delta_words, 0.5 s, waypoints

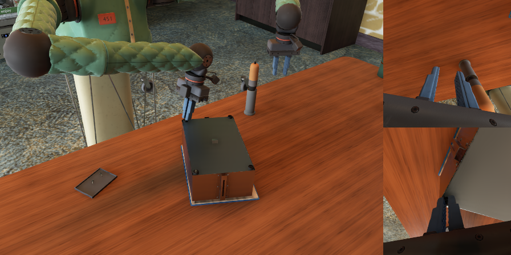R -14 653 1023, -19 97 -17, 69 1 -72, 6. L 335 578 1218, 0 100 0, -100 0 -7, 28. Camera 791, 0 57 82, 100 0 0

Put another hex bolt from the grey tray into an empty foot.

R left 1 down 2 tipaway 0 close 2 L right 1 down 1 tipaway 0
